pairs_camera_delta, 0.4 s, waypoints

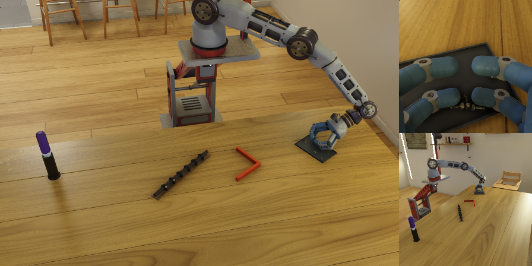R 482 39 1670, -82 56 15, -34 -68 65, 12, tips 18 -14 130, 18 14 131, -18 14 130, -18 -14 131. Base. Camera 1125, 1 -76 -64

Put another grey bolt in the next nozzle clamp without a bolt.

position x=+4 y=-2 z=+2 rotation rx=+0.0 ry=+0.0 rz=+0.0 grip=+1 thumb thumb_x=+0 thumb_y=+1 thumb_z=+0 index index_x=+0 index_y=+0 index_z=+0 middle middle_x=+0 middle_y=+0 middle_z=+0 ring ring_x=+0 ring_y=+0 ring_z=+0 | base forward=+0 left=+0 turn_left=+0.0
